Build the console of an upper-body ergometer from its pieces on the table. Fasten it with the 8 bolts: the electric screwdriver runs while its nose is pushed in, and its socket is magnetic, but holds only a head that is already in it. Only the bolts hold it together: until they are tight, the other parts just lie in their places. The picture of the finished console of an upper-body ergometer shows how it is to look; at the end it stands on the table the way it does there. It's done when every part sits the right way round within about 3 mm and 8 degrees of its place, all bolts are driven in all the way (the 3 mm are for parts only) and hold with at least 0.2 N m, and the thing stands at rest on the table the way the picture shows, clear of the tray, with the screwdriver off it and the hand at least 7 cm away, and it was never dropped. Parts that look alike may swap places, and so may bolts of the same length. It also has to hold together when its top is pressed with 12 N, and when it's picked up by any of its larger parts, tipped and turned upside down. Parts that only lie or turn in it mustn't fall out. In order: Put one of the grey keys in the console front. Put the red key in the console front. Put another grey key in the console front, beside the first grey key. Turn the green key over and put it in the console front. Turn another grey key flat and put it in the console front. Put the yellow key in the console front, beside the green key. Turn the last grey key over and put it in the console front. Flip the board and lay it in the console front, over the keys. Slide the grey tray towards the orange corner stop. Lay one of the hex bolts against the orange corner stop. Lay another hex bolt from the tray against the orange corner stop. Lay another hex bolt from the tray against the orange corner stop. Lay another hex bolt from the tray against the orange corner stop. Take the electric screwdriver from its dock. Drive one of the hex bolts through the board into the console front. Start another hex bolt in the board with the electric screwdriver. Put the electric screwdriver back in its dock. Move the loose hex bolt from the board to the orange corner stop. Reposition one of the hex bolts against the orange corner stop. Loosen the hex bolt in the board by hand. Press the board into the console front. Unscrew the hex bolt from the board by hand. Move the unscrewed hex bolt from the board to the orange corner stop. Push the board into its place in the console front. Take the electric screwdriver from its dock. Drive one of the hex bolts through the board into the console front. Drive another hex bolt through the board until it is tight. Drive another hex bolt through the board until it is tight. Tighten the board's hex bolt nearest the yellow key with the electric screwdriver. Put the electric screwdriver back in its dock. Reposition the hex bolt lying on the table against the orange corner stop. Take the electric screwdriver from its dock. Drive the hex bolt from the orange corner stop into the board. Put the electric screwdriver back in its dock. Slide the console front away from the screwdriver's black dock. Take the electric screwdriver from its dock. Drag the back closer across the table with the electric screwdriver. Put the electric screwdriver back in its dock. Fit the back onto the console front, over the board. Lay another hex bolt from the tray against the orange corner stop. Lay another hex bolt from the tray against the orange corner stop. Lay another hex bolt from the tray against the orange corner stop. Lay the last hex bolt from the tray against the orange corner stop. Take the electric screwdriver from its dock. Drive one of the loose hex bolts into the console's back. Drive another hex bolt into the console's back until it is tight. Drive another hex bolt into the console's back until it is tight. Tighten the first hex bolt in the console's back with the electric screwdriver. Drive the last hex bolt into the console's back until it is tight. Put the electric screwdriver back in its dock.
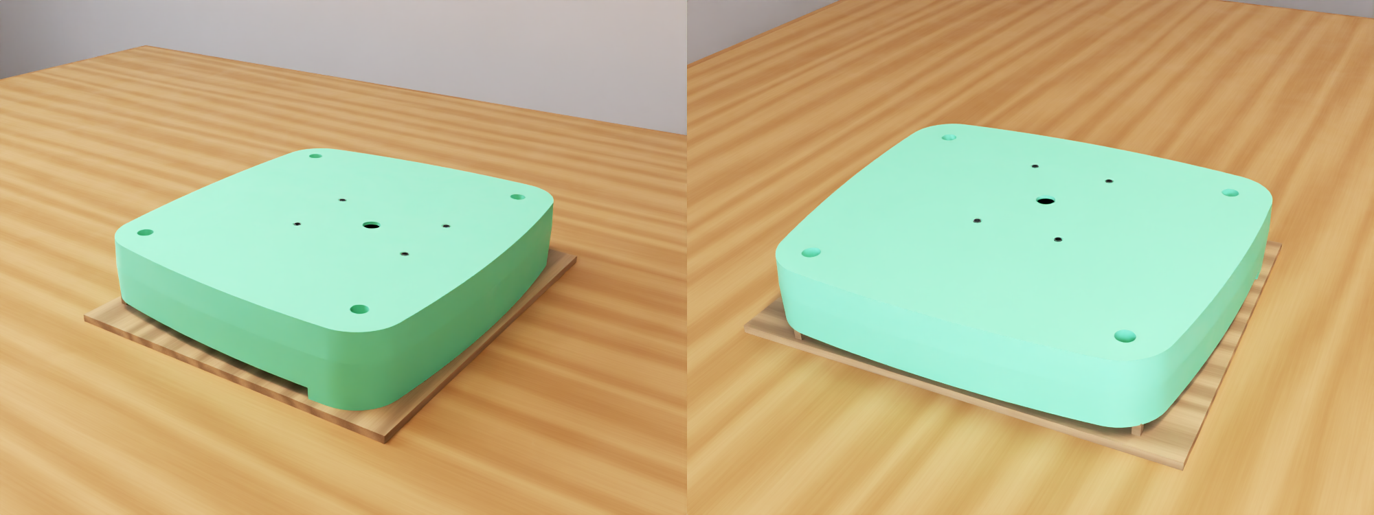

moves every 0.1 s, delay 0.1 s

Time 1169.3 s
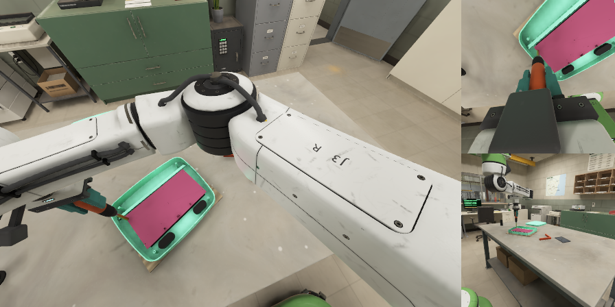C555 R414600279500600499594500534030e498536294 E480556

R500502500
R500503500
R500504500
R500504500
R500504500
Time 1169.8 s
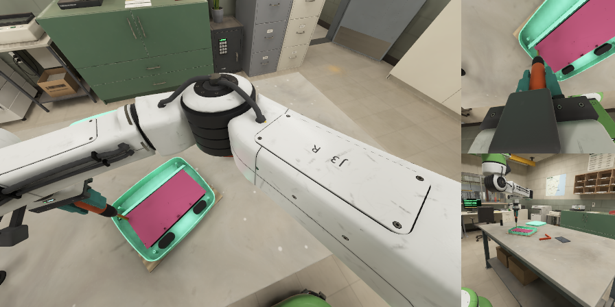C555 R414600279501600499594500534030e498536294 E480556

R501504500
hold
hold
hold
hold
